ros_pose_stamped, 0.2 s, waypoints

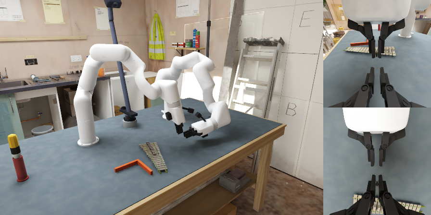R 468 52 113, 5 20 -98, 97 -26 -1, 6. L 482 110 71, -26 -95 -19, -97 26 0, 12. Camera 1304 -710 613, -75 58 -31, 61 79 -2
right_pose: {position: {x: 0.4682, y: 0.0520, z: 0.1131}, orientation: {x: -0.790, y: -0.604, z: -0.082, w: 0.067}}
right_gripper: {position: 0.0061}
left_pose: {position: {x: 0.4824, y: 0.1098, z: 0.0705}, orientation: {x: 0.470, y: -0.613, z: 0.386, w: 0.505}}
left_gripper: {position: 0.0120}

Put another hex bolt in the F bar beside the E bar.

right_pose: {position: {x: 0.4660, y: 0.0410, z: 0.1081}, orientation: {x: -0.789, y: -0.606, z: -0.082, w: 0.064}}
right_gripper: {position: 0.0003}
left_pose: {position: {x: 0.4820, y: 0.1126, z: 0.0765}, orientation: {x: 0.481, y: -0.608, z: 0.378, w: 0.506}}
